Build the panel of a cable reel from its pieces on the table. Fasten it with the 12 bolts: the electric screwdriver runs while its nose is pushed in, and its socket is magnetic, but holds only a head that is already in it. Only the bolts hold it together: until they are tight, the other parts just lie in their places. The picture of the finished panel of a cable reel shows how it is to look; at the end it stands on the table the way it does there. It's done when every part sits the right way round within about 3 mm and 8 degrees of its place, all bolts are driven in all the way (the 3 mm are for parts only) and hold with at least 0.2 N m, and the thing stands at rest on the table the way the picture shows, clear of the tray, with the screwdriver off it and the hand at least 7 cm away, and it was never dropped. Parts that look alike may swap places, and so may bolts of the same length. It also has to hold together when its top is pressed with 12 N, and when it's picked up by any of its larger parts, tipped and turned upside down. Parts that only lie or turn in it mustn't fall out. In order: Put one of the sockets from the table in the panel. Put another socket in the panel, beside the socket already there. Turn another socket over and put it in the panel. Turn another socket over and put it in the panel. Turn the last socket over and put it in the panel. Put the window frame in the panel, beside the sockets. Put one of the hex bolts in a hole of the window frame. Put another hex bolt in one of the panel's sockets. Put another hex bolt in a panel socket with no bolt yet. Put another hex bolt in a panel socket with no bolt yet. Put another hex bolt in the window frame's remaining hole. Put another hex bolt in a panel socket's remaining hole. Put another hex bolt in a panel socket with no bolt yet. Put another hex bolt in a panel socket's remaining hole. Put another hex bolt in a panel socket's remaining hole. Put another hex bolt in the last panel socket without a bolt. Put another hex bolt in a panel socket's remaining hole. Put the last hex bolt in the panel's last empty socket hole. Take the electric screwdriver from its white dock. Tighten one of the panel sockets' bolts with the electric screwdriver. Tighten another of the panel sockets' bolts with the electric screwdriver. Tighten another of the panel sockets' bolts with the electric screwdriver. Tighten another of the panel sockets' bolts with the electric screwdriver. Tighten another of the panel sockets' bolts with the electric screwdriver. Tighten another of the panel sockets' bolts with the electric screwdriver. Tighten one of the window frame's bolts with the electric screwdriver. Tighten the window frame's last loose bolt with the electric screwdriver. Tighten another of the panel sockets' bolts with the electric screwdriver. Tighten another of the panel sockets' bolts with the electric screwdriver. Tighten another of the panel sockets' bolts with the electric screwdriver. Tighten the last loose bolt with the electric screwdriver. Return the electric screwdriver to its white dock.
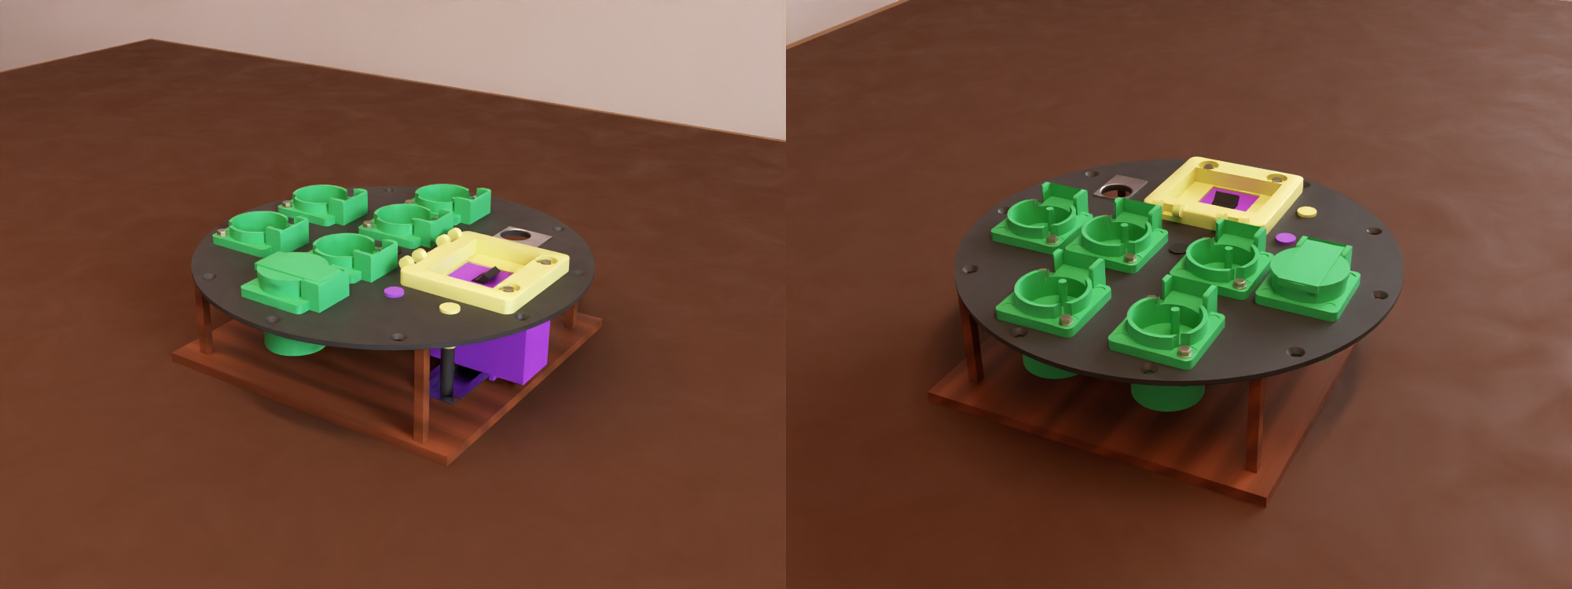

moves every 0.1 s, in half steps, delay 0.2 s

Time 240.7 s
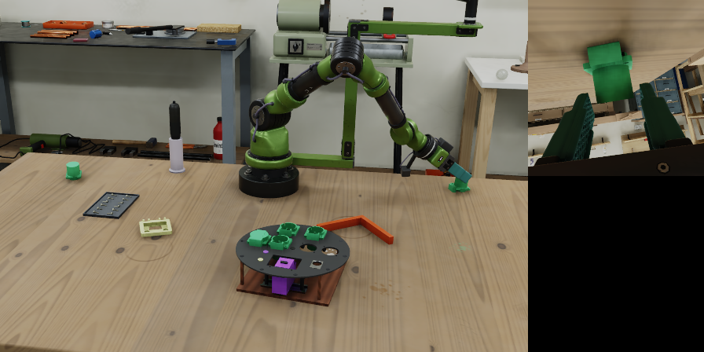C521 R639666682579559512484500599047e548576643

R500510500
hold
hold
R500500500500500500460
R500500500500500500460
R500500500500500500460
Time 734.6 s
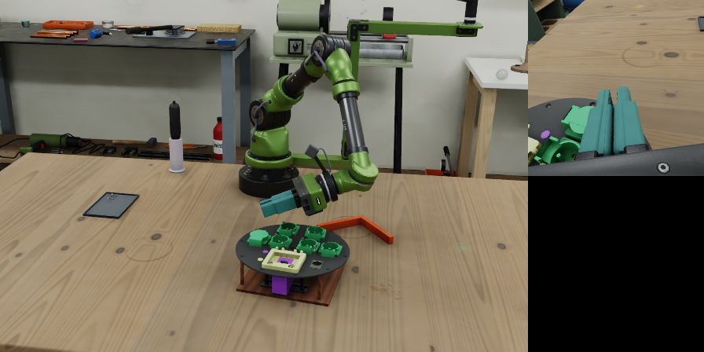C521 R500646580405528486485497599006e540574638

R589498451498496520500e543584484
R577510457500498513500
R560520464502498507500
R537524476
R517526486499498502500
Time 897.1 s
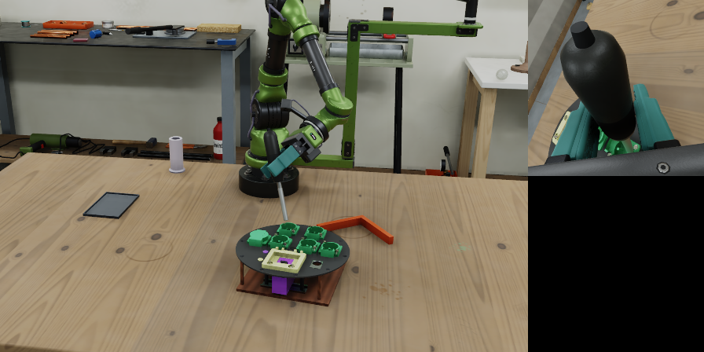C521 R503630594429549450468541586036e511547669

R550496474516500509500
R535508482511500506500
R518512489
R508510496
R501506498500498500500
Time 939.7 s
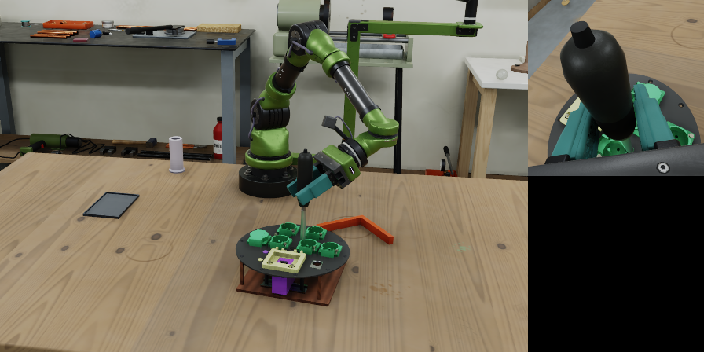C521 R515632565419550469464501593036e525564640

hold
hold
hold
hold
hold
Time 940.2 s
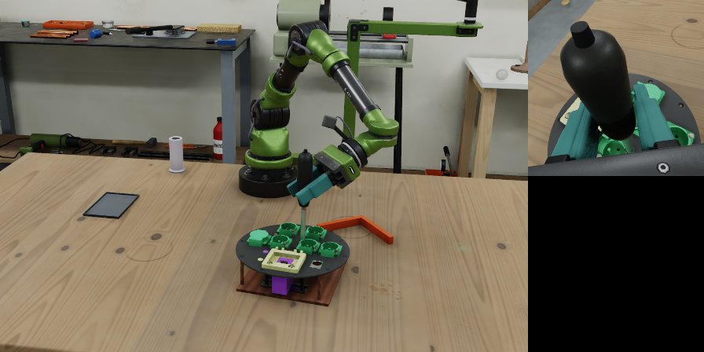C521 R515632565419550469464501593036e525564640

hold
hold
hold
hold
hold
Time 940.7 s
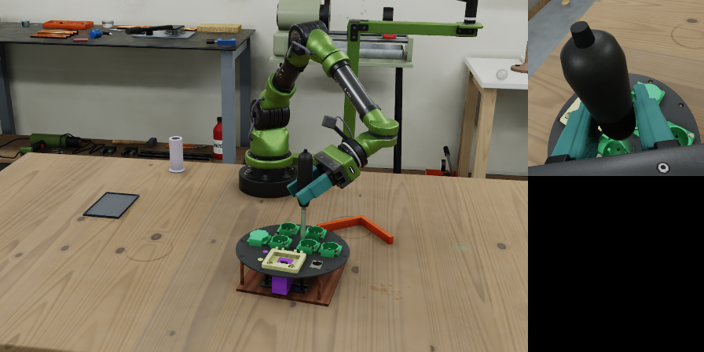C521 R515632565419550469464501593036e525564640

hold
hold
hold
hold
R499506502
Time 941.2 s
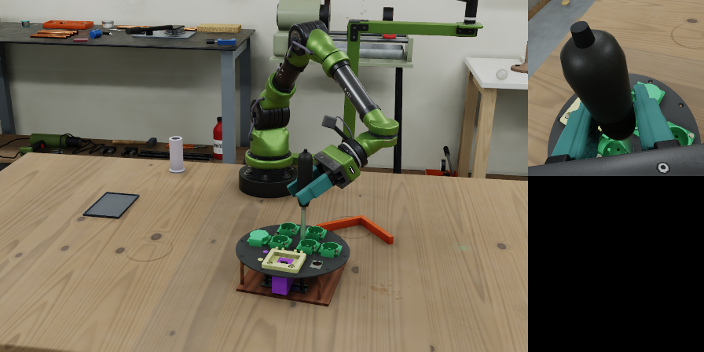C521 R515632565419550469464501593036e525564640

R497504503497500497500
R494502511489500494500
R492502518482500490500
R488504524477500486500
R487506527473502485500
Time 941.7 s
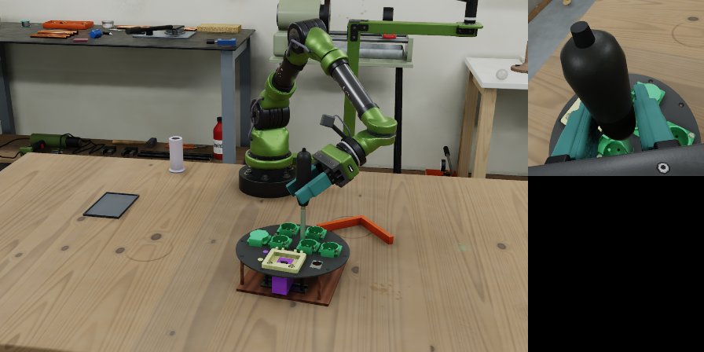C521 R514632566420550467464505593036e523562641

R488508525473502485500
R486508523475500486500
R487508521477500486500
R490508518480502490500
R494506513486502491500
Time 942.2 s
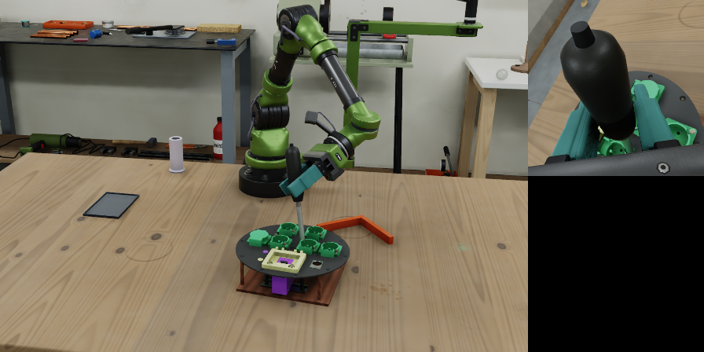C521 R511632572427550454466531589036e518556649

R495504509489500494500
R499500504
R499494502
hold
R500496500
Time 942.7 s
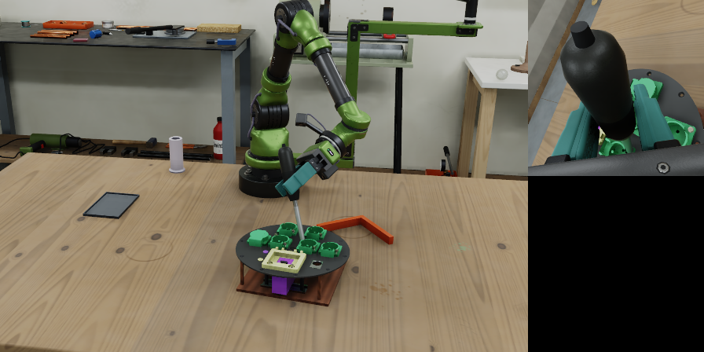C521 R509634576430549448468544584036e516553653

hold
hold
hold
hold
hold
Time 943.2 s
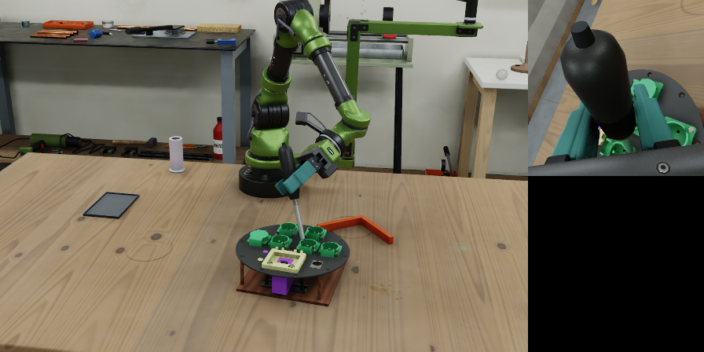C521 R509633576430549448468544584036e516553653

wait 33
R500498500
R500494500
R494486500502500501500
R476478503509500505500
R460474502516500509500
R455480503520500510500
R460490502518500510500
R470502503515502507500
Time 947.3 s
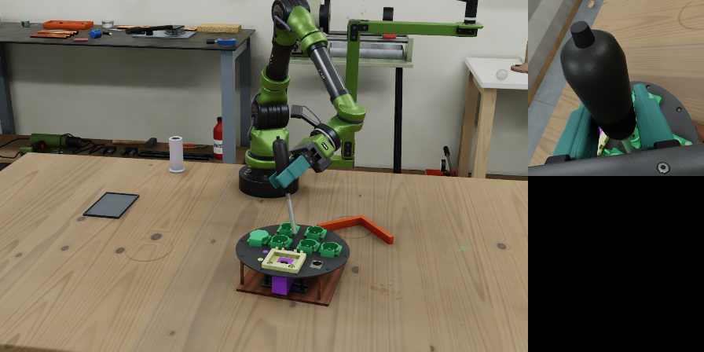C521 R504629576428550452467537587036e514552656

R480508502509502505500
R491510501503500503500
R498508499
R502506501
R503504499
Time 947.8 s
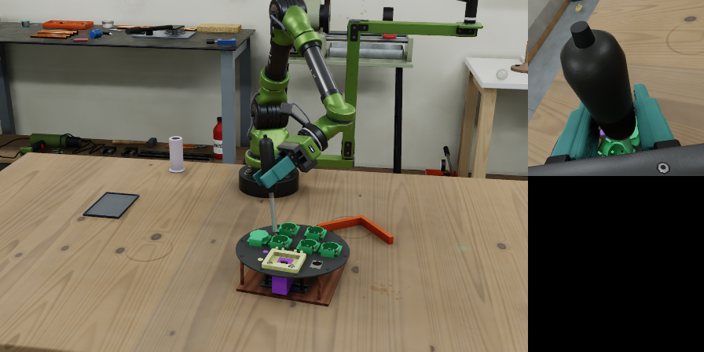C521 R497629576425551458466525591036e513552655

hold
R504500495502500501500
R504500493504500501500
R502500492506500502500
R502498492507500504500e496506486
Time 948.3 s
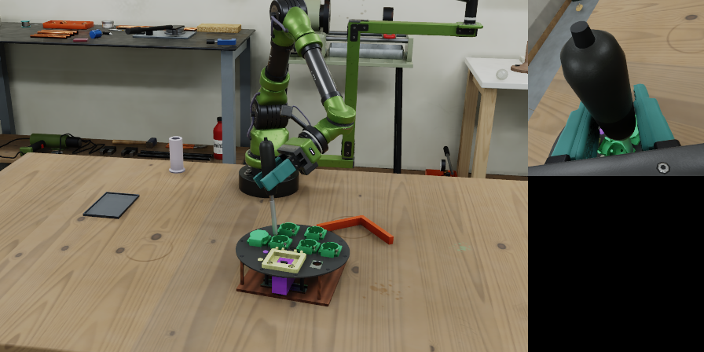C521 R498630576425551458466525591036e513552654

R503498490511500506500
R503498490513500506500
R504498489515500507500
R504498487516498509500
R505498485514498509500
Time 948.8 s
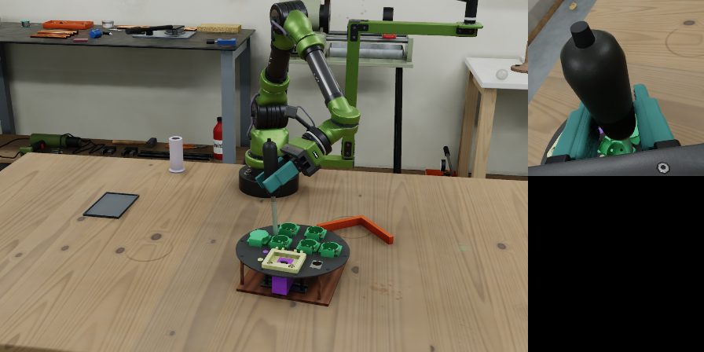C521 R499630573423551462465516592036e513554651

R506498487512500508500
R505500491511500506500
hold
hold
hold
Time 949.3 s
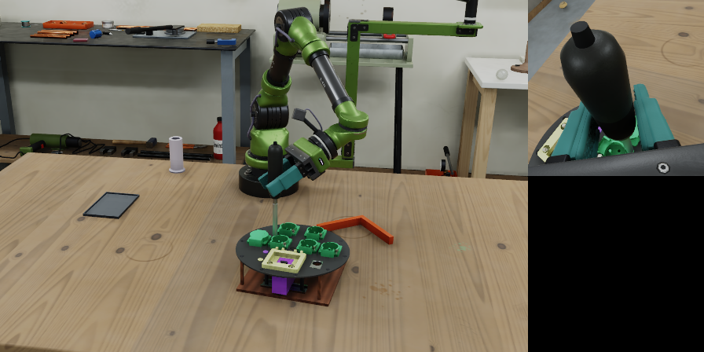C521 R500630570420550468464502593036e516557646

hold
hold
hold
hold
hold
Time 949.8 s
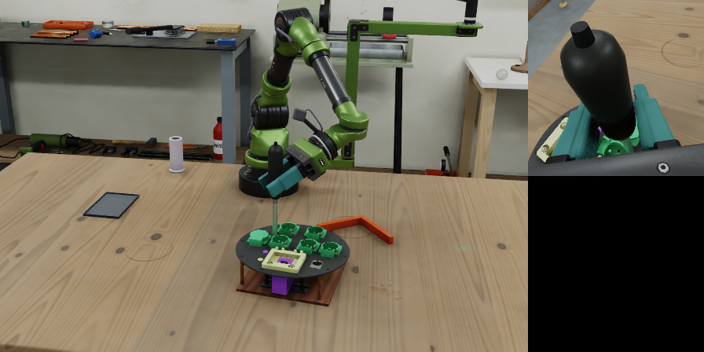C521 R500630570420550468464501593036e516557645

hold
hold
hold
hold
hold
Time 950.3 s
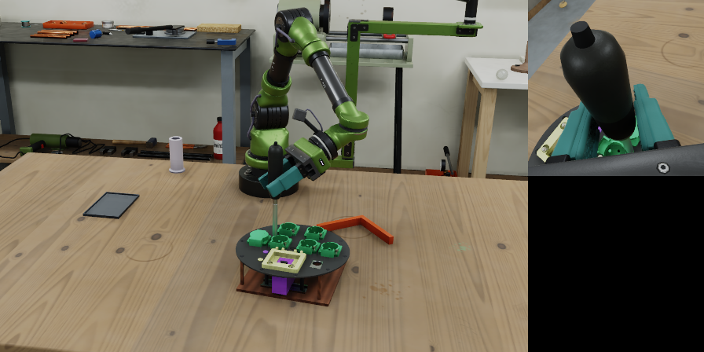C521 R500630570420550468464501593036e516557645

hold
hold
hold
hold
hold
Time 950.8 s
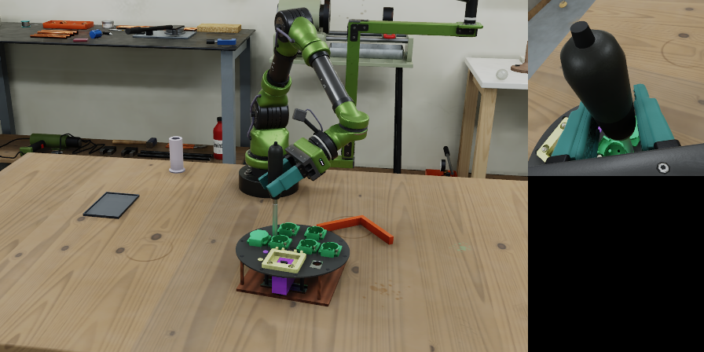C521 R500630570420550468464501593036e516557645

hold
hold
hold
R501500498
R501502498
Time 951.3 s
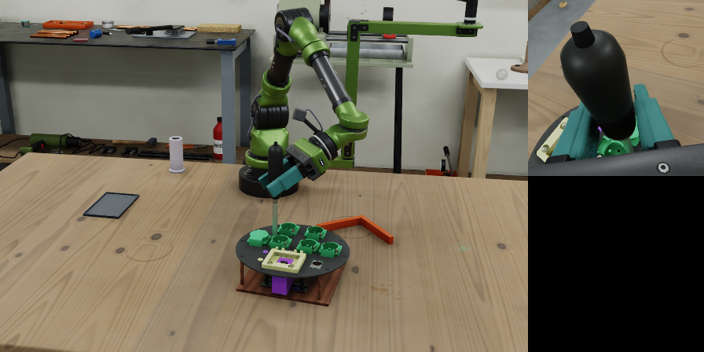C521 R500630570420550468464501593036e516557645

R500504500
R500508500
R500512500
R500512500
R500510500
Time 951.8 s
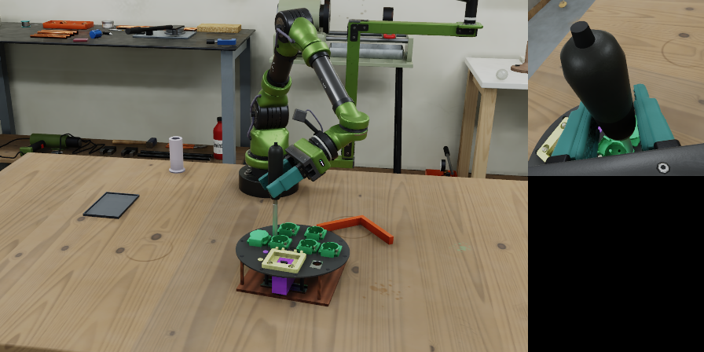C521 R500630570420550468464501593036e516558645

R500510500
R500510500
hold
R500510500
R500510500500500500500
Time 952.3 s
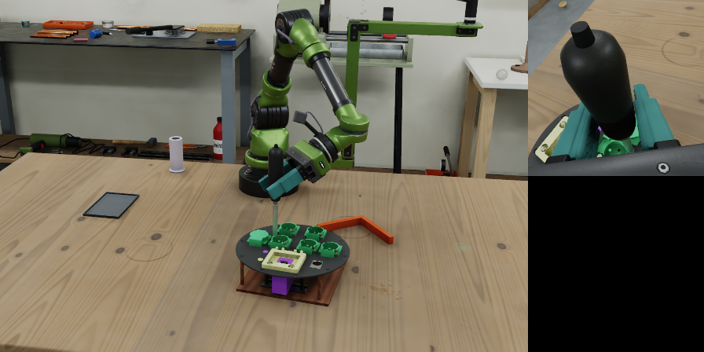C521 R500631570419550469464501593036e516558645

hold
hold
R500510500
hold
R500510500
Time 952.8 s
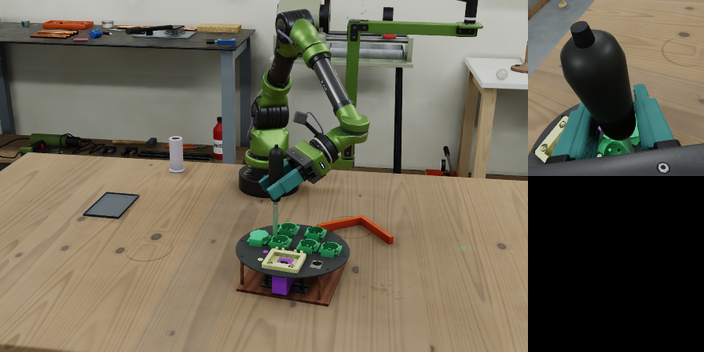C521 R500631570419550469464501593036e516558644

hold
hold
hold
R498510499
hold
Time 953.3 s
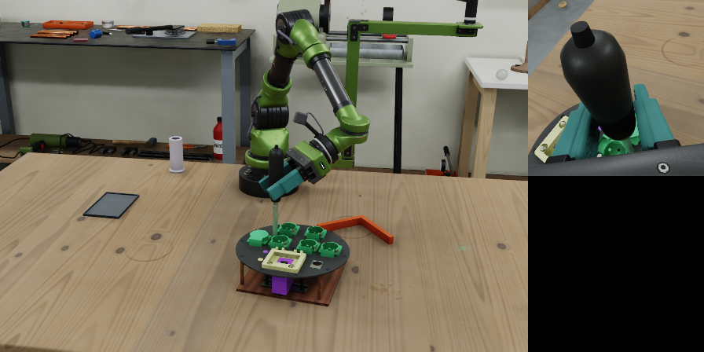C521 R500631570419550469464501593036e517558644

R500510500
hold
R500510500
hold
hold
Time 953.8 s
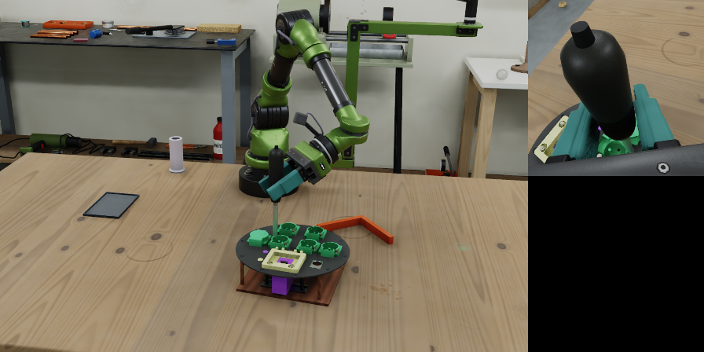C521 R500631570419550469464500593036e517558644

hold
R500510500
hold
hold
hold
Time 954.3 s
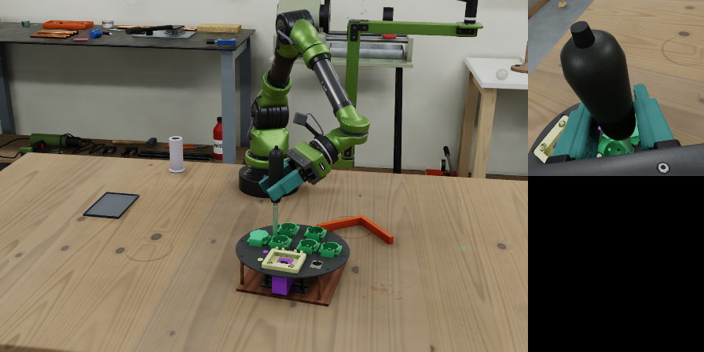C521 R500632570419550469464501593036e517558644

hold
hold
hold
hold
hold
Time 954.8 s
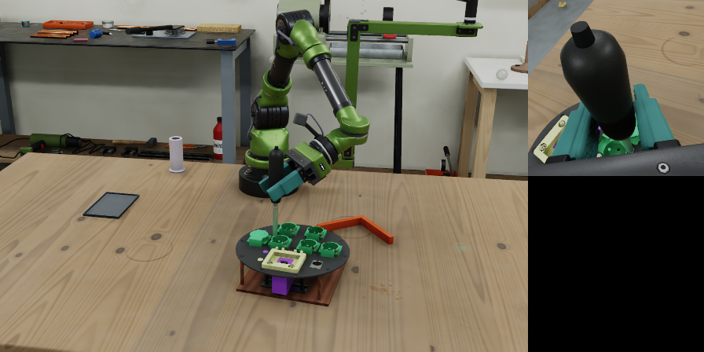C521 R500632570419550469464501593036e517558644

hold
hold
hold
hold
hold
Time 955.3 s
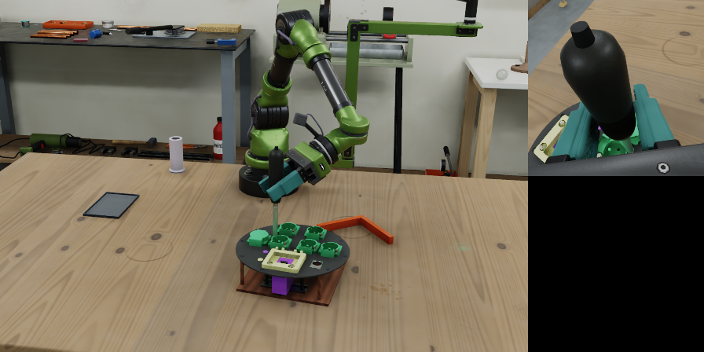C521 R500632570419550468464501593036e517558644

hold
hold
hold
hold
R499504502498500499500
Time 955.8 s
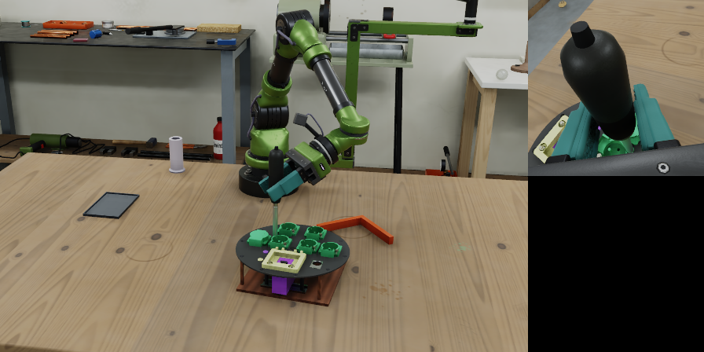C521 R500632570419550469464501593036e517558644

R496502507495500496500
R493500515486500491500
R489500522478502489500
R488504525475502486500
R485506527473502485500
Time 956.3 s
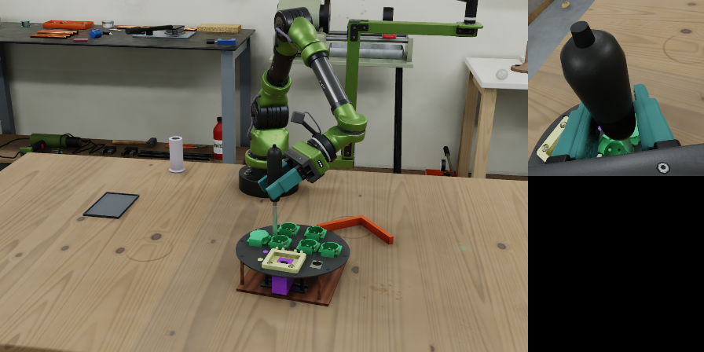C521 R499631571421550466464507593036e515557647

R486508525473502485500
R487508521477502486500
R488508517480502490500
R491506514482500492500
R493504510487500494500
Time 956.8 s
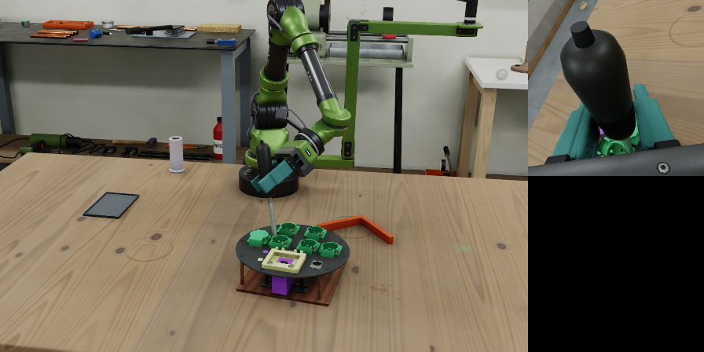C521 R496633578427551454467533588036e511551656

R496502505493500496500
R499496502
R502492501
hold
hold
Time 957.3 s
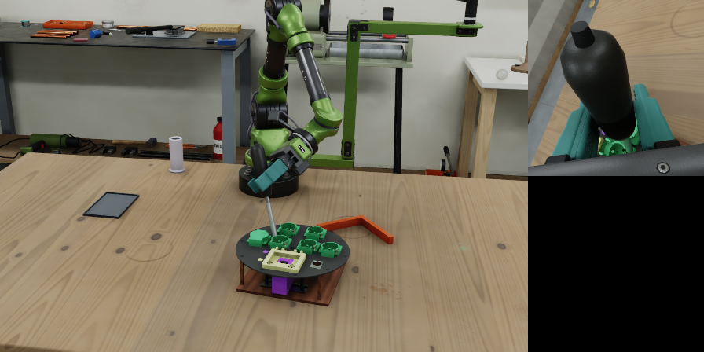C521 R494633580430550448469544584036e510550659

hold
hold
hold
hold
hold
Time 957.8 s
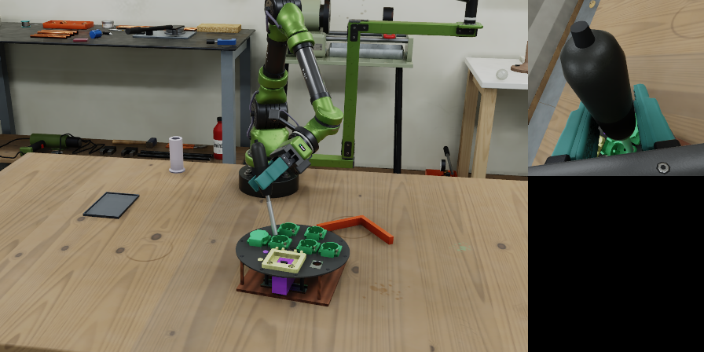C521 R495633580430550448469544584036e510550660

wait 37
R500496500
R500492500
R501488498501502503500
R504488495503502503500
R510488488509500505500
R513486479514500509500
R517484472517500514500
